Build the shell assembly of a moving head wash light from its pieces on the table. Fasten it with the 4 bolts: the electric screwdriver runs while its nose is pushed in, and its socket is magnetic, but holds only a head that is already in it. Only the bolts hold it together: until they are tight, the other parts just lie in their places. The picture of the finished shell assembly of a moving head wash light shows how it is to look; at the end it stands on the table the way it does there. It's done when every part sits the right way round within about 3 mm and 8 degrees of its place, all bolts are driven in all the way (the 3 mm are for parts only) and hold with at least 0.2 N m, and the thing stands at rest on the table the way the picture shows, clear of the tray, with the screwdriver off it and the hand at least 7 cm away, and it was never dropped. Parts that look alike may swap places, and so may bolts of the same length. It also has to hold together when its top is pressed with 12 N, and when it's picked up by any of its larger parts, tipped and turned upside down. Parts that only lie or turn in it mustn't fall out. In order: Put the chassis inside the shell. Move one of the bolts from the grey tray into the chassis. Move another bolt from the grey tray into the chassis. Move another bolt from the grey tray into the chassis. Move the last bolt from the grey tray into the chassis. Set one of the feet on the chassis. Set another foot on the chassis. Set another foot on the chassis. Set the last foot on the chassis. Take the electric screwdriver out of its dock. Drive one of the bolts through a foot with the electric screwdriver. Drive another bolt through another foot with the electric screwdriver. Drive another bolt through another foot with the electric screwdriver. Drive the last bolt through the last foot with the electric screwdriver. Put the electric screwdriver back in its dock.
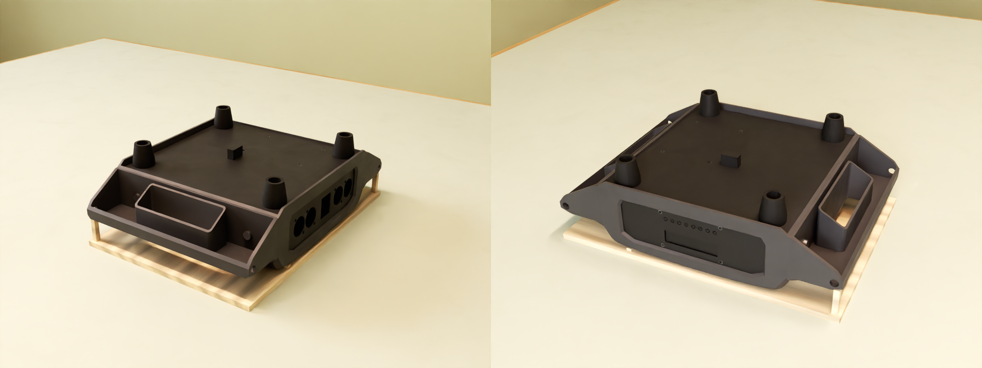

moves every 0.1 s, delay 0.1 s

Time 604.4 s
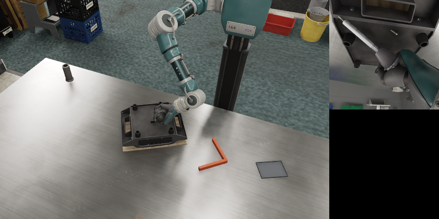C545 R483716463405505532496596472000t537564602i520534573m506533572r491528569l479528568e497638507

Ri502509482
Rm499510484
hold
Rl498513480
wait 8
Ri501509482m500510484
hold
hold
hold
R501495499
R501491497e498502502
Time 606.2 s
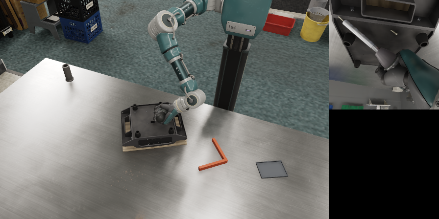C545 R483716463405505532496596472000t536564603i519534573m505533572r491528569l479528568e497638507

R501484496e495502504
R500479497498501500500
R497473494494502501500i502508482
R495474491490503503500
